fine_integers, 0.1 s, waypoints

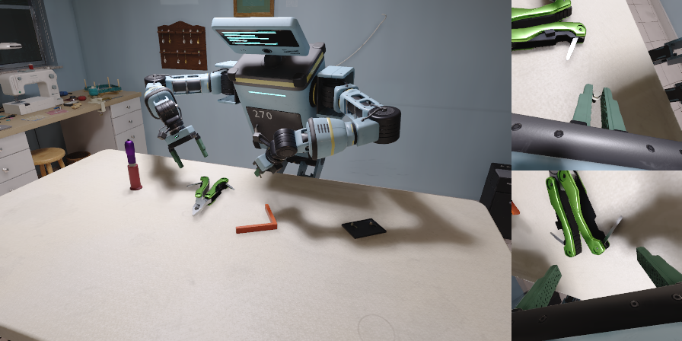R 453 -171 111, -7 46 -88, 28 -84 -46, 110. L 411 111 107, -30 -62 -73, -94 30 14, 14. Base. Camera 1366 670 601, -78 -47 -40, -52 86 0
45280,-17068,11059,-26242,-3921,-1,10979,41104,11079,10710,14914,-19175,4220,1354,0,0,0

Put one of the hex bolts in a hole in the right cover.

45285,-17012,11054,-26243,-3991,-21,11000,41154,5683,11068,13724,-18635,5358,0,28,-2,-2
